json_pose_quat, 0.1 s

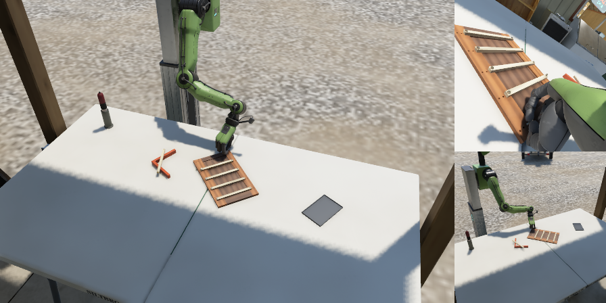R 359 -528 16, 0 -1 -100, -37 -93 1, 0, tips 12 40 105, 23 51 107, 7 45 76, -10 41 67. Base. Camera 821 -1827 1197, -25 72 -65, 95 32 -1
{"arm": {"position": [0.359, -0.528, 0.016], "rotation": [0.006, 0.982, -0.187, 0.000], "gripper": 0.000, "thumb": [0.012, 0.040, 0.105], "index": [0.023, 0.051, 0.107], "middle": [0.007, 0.045, 0.076], "ring": [-0.010, 0.041, 0.067]}, "base": [0.000, 0.000, 0.000]}

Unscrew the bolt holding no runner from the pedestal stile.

{"arm": {"position": [0.358, -0.529, 0.015], "thumb": [0.009, 0.036, 0.106], "index": [0.027, 0.055, 0.108]}}
